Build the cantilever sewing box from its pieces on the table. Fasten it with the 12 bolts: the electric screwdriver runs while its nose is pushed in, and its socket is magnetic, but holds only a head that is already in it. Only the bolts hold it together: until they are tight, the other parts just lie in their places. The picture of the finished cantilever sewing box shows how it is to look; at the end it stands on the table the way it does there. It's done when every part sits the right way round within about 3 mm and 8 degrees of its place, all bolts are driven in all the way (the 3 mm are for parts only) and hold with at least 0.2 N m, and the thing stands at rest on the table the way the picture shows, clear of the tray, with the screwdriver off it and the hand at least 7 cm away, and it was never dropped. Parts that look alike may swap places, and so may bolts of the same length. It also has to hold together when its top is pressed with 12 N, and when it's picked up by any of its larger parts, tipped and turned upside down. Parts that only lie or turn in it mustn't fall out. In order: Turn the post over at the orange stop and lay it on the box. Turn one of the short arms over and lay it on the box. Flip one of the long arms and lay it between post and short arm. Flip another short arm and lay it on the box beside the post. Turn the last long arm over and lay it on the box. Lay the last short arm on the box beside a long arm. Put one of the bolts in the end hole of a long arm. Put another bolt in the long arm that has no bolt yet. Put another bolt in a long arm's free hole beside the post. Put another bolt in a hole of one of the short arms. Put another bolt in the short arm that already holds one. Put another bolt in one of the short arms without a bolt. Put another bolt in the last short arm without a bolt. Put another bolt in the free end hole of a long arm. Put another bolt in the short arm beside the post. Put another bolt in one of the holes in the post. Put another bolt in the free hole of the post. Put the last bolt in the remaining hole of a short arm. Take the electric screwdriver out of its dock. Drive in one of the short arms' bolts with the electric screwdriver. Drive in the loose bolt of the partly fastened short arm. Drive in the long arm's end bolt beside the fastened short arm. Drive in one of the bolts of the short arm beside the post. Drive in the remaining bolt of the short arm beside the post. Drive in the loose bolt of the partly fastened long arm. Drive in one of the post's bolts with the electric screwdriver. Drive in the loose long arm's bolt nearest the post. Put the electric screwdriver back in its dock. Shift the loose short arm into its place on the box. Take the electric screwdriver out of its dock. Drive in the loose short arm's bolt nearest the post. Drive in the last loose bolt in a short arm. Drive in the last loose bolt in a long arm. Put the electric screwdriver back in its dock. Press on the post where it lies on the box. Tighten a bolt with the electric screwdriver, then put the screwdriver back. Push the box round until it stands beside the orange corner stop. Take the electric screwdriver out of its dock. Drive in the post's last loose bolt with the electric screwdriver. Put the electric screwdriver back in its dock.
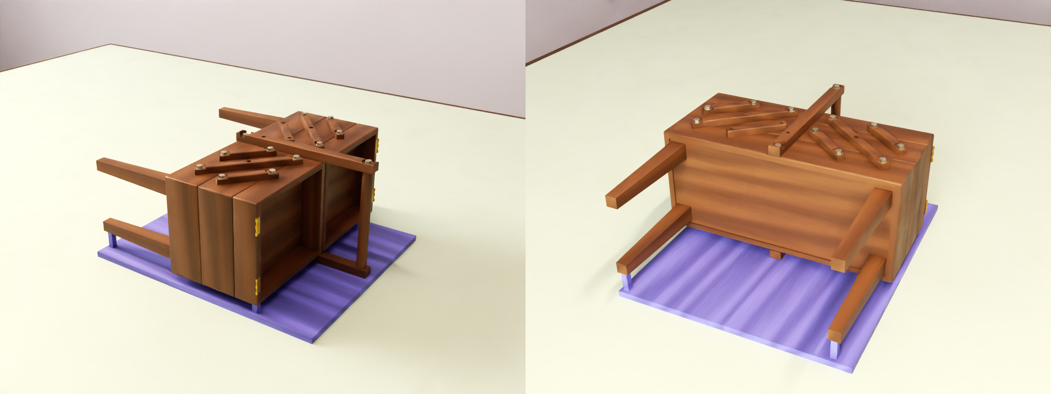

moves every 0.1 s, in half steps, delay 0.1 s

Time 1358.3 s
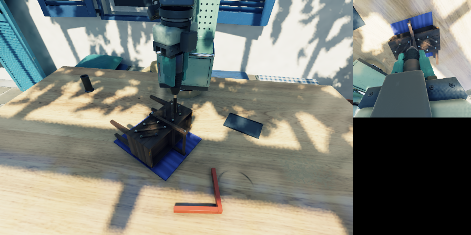C541 R502554345499600500435499424032e499448412

R526518478
R515512490500498500500
hold
hold
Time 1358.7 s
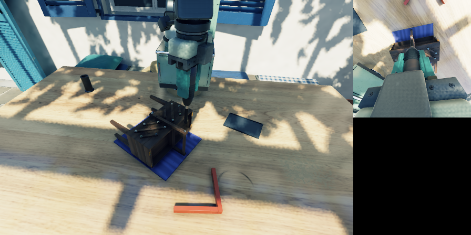C541 R509558340500600500439500420032e501452406

hold
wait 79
R500500500
R500506500
R500514500
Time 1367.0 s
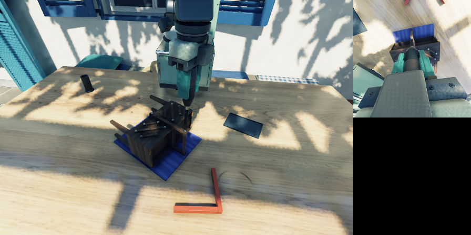C541 R509558340500600500439500420032e501452406

R498524501
R498530501
R499528503
R501520502
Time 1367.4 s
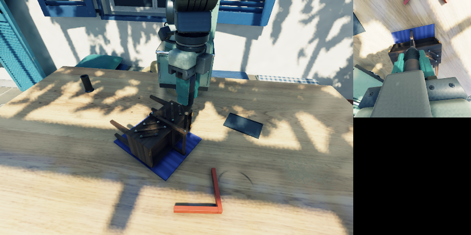C541 R509563340500600500439500420032e500454404

R500512500
R500508500
hold
R500502500
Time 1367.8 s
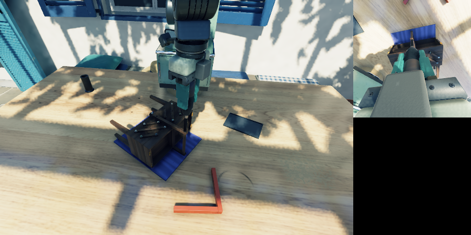C541 R509566340500600500439500420032e500455402

hold
R500502500
hold
hold
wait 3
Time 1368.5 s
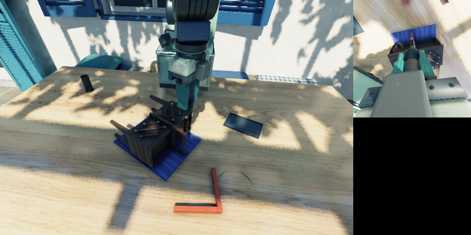C541 R509566340500600500439500420032e500455402

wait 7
R500504500
R500506500
hold
R500506500
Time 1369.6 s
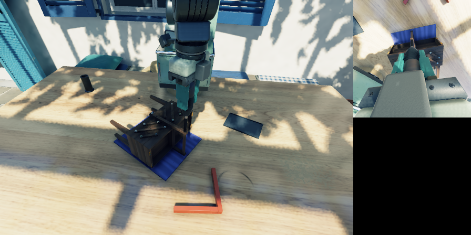C541 R509567340500600500439500420032e500455402

hold
R500506500
R500506500
hold
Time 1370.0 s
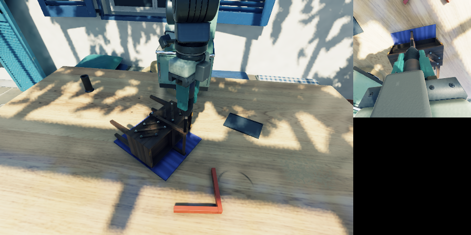C541 R509567340500600500439500420032e500455401

R500506500
hold
hold
hold
hold
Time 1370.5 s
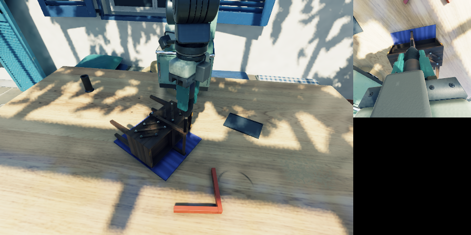C541 R509567340500600500440500420032e500455401

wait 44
R500502500
R500500500
hold
hold
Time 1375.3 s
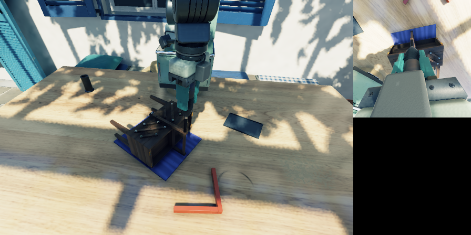C541 R509567340500600500439500420032e500455401

R500502500
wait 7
R500502500498498501500
R500502500498492501500
R500502500500484500500
R499502498500478500500
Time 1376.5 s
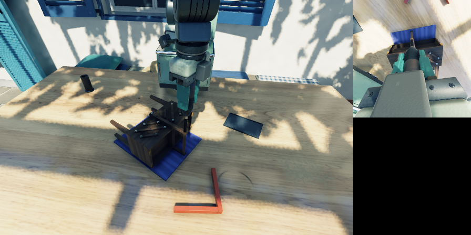C541 R509567340499600500442500418032e501455401

R500502500500474500500
R500502500499472498500
R498502501499472498500
R500502500500472500500
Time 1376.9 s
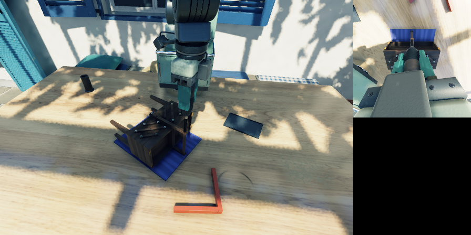C541 R509567340500600500458500409032e499455401

R500504500498472501500
R500504500500474500500
R500502500499480498500
R500502500498488501500
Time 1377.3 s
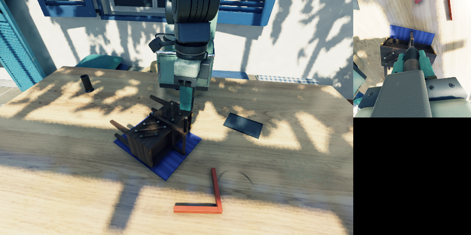C541 R509567340500600500475500403032e497455401

hold
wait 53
R499500498
hold
hold
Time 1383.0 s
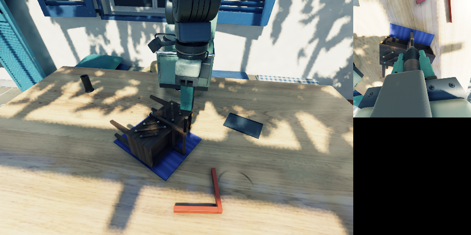C541 R509567340499600500479500402032e497455401

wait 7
R500500500500490500500
R500500500500474500500
R500500500498464501500
R500500500498460501500
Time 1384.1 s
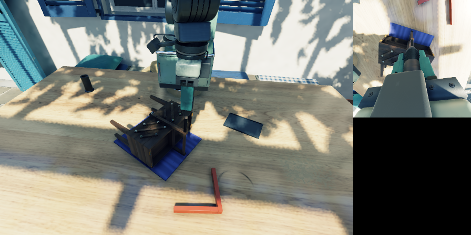C541 R509567340500600500487500401032e496456401

R498502501500462500500
R498502501500462500500
R498502501500462500500
R500502500500460500500
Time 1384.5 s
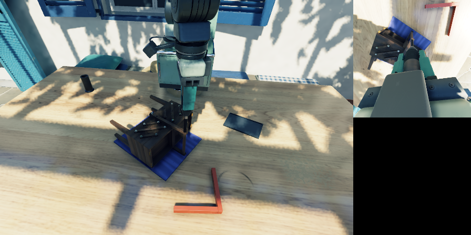C541 R509567340500600500514500401032e494456401

R500502500500462500500
R500502500498462501500
R498502501498472501500
R498502501500486500500
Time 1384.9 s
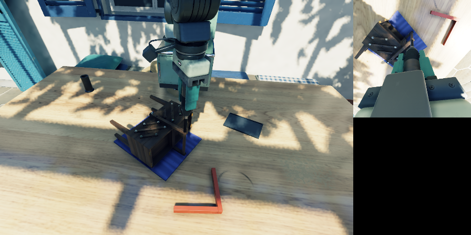C541 R509567341500600500541500409032e491457401

hold
R500502500
hold
hold
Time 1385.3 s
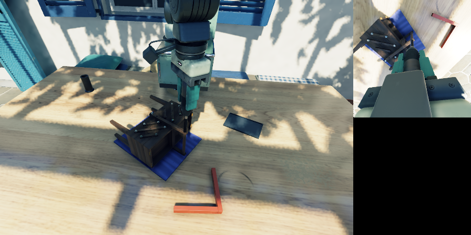C541 R509567341500600500547500412032e490457401

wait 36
R500502500498498501500
R500502500498486501500
R500502500500466500500
R498502501500436500500
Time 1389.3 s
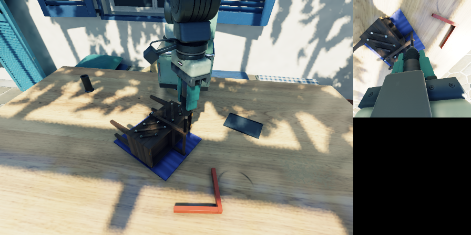C541 R509567341500600500550500414032e490457401

R498502501500416500500
R498502501500438500500
hold
hold
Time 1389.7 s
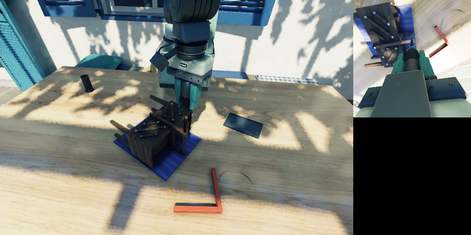C541 R509567341500600500584500445032e486458401

hold
hold
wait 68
R500492500
R500442500
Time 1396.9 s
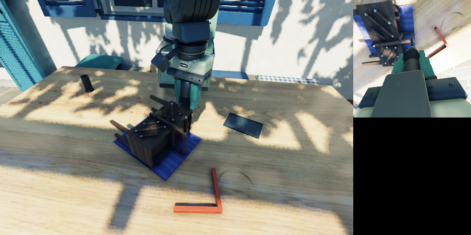C541 R509567341500600500585500447032e486458401

R500394500
R502410499498506501500
R500466500500514500500
R502498499502528499500
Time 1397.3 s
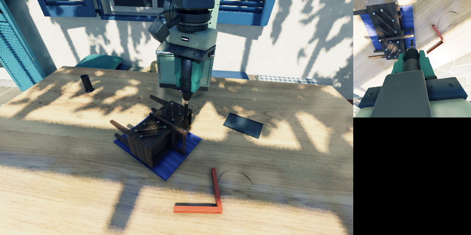C541 R509553341500600499584500446032e487453408

R503504501502538499500
R503506501500546500500
R500508500500548500500
R502508499500550500500
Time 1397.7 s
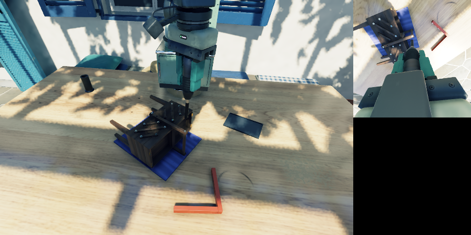C541 R509553341500600500568500427032e489453408

R503508501500550500500
R503506501500548500500
R502506499501544497500
R502504499499532498500
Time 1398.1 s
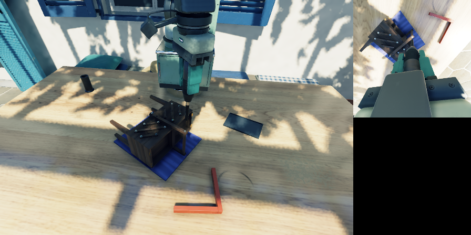C541 R509555341500600500538500408032e492452407

R500504500500520500500
hold
hold
R500498500500502500500
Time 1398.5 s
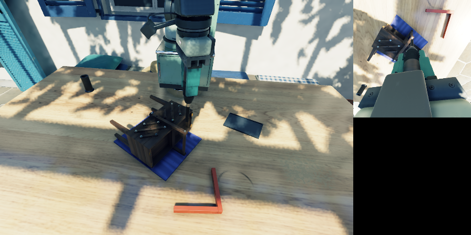C541 R510556341501600500523500403032e493452407

hold
R500498500500500500500
hold
hold
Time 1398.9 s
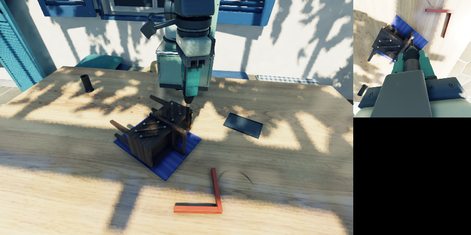C541 R510556341501600500522500402032e493452407

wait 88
R495494503500502500500
R488486511500504500500
R469478526500508500500
R450474544500514500500
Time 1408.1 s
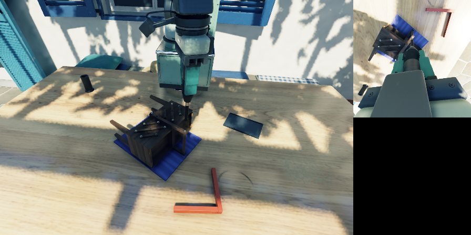C541 R508555342501600500521500402032e492452408

R430476557500520500500
R421482565500522500500
R418488568500522500500
R419492569500522500500
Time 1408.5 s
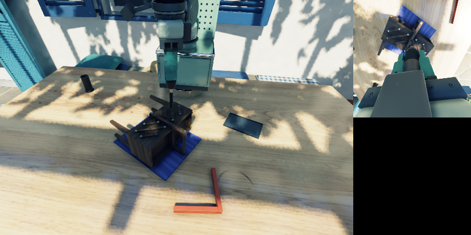C541 R496551352501600499509499400032e491446420

R419496569503522501500
R419498567503522501500
R418500568500522500500
R418502568500522500500
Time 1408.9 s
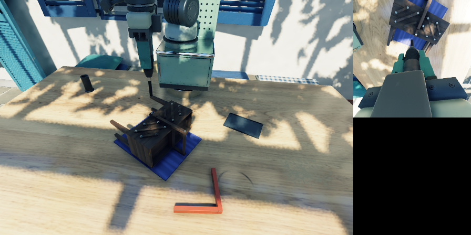C541 R479550366501600500492500400032e490442430

R417502570500524500500
R419504569501524502500
R417506570501524502500
R421506568501522502500
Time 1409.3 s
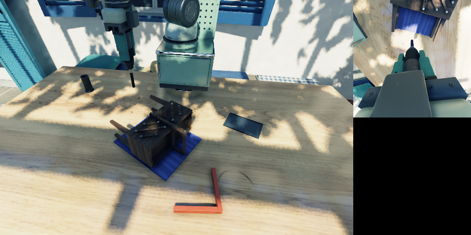C541 R461551381501600499476500403032e490441437

R418506568500522500500
R418508568500522500500
R416510569500522500500
R419508567501522502500
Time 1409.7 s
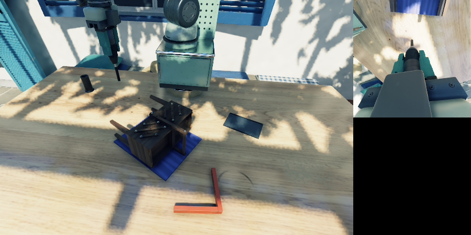C541 R444553395501600499461500408032e486441440

R416510569501524502500
R417512570500524500500
R419514569500522500500
R419512569500522500500
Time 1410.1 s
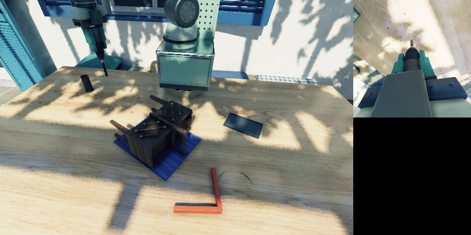C541 R427555409501600499446500416032e479443441

R418514568501524502500
R421514568501522502500
R417516570500522500500
R417518570500522500500
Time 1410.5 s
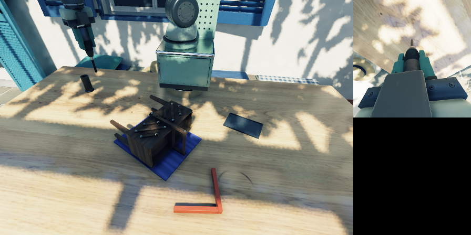C541 R410558423501600499433500425032e469446443

R419520567500522500500
R423522564501522502500
R429526560501520502500
R437530553501518502500
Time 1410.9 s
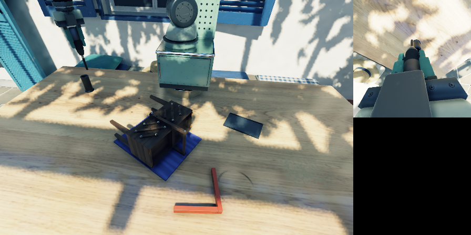C541 R393563437501600499422500437032e456453446

R452534540500514500500
R467536527500510500500
R483540514
R493544507
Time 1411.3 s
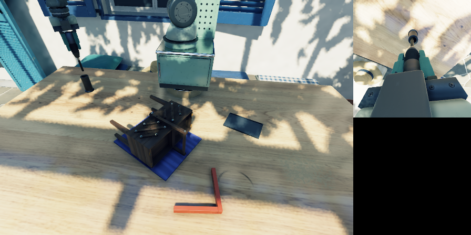C541 R383570446501600499416500446032e446460448

R498548501
R500550500
R500552500
R501554502
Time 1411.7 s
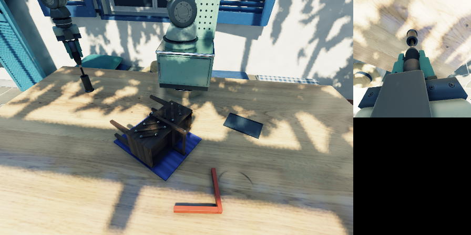C541 R382580447501600499416500446032e441465448

R502550499
R502544499
R502532499
R500518500
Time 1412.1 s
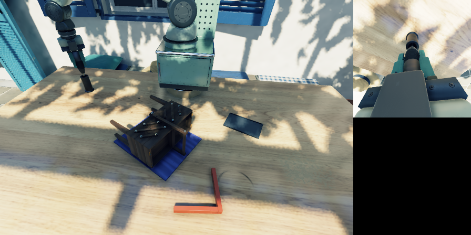C541 R382591446501600499416500446032e436470448

R500506500
hold
R500500500
hold
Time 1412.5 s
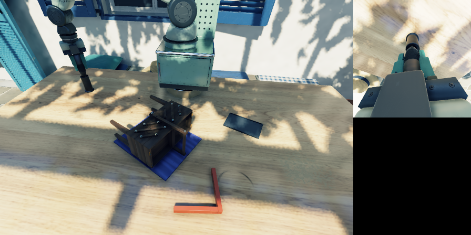C541 R382593446501600499416500446032e434472448

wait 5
R500500500
R500502500
R500506500
R500508500
R500508500
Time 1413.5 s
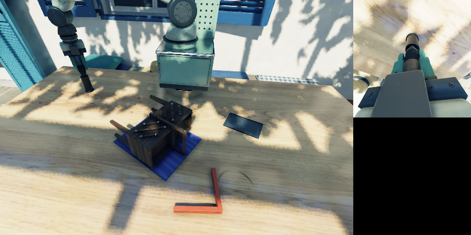C541 R382594446501600499416500446032e434472448

R500508500
R500506500
R500506500
R500504500
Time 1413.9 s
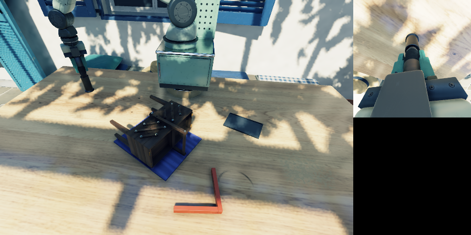C541 R382596447500600499416500446032e433474448

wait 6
R502500499
hold
hold
hold
R502502499500500500520
hold
hold
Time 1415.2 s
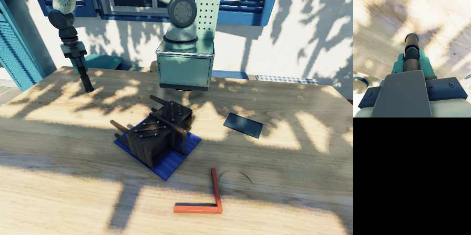C541 R382597447500600499416500446032e433474448

R502500499499500498500
hold
hold
hold
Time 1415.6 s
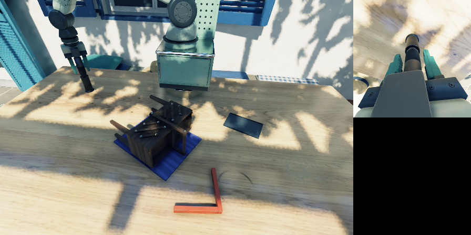C541 R382597446500600499416500446052e433474448

R500490500
R500478500
R498454501
R500434500
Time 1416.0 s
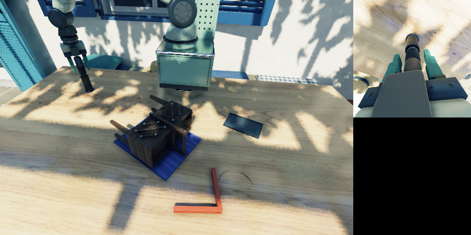C541 R382595446500600499416500446052e434473448

R502420499
R507420496500500500504
R519432485500498500500
R536446471500496500503
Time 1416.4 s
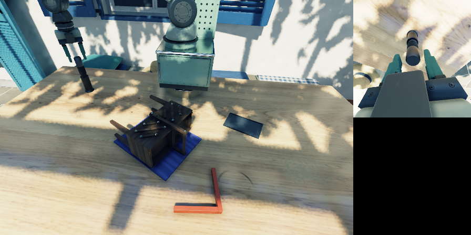C541 R383580446500600499416500446052e441464449

R556470455500494500500
R572484442500492500500
R582496435500492500500
R586500435500492500503
